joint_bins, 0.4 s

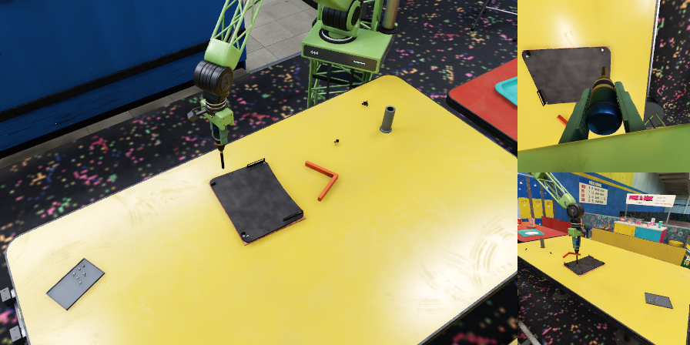R joints 8 44 88 0 47 18, 944 -125 967, 2 -1 -100, -43 -90 -1, 36. Torso joints 630. Base. Camera 1854 472 1971, -61 -31 -73, -42 91 -3

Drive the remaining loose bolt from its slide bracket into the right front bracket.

132 139 110 127 138 161 0 128 128 128 128
